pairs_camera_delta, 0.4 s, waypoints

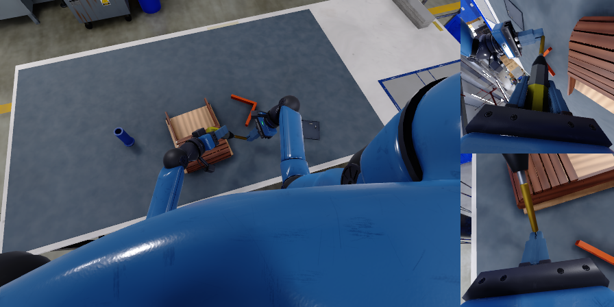R 86 -67 907, -55 46 70, -28 -89 36, 2. L -39 -83 788, 55 -47 69, -74 11 67, 38. Base. Camera 880, 0 -37 -93

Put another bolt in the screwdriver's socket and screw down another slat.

R: position x=+0 y=+0 z=-1 rotation rx=-0.1 ry=-0.2 rz=+0.0 grip=+15 | L: position x=+0 y=+0 z=-1 rotation rx=+0.1 ry=+0.1 rz=-0.1 grip=-10 | base forward=+0 left=+0 turn_left=+0.0
